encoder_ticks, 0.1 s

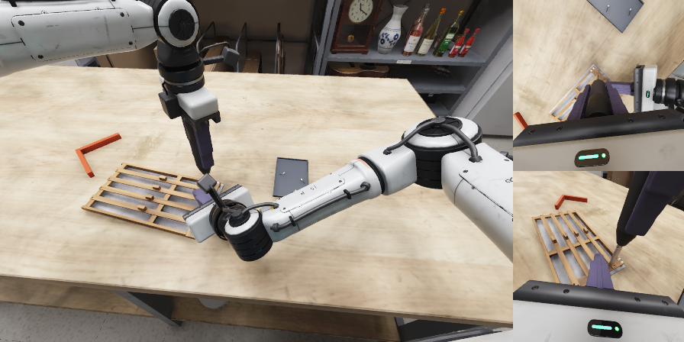R joints 76 17 -111 111 6 -66 -84, 502 74 40, 75 39 -53, 47 -88 0, 0. L joints 104 13 -102 73 106 -86 -3, 521 45 152, 1 1 -100, -88 -47 -1, 36. Torso joints 292. Base. Camera 147 -13 500, 66 -11 -74, -16 -99 0
2910,2236,787,3308,2112,1296,1094,0,3234,2191,885,2883,3251,1073,2010,36,292,0,0,2048

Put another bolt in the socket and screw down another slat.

2909,2235,786,3305,2117,1298,1093,0,3234,2192,888,2880,3254,1069,2006,26,292,0,0,2048
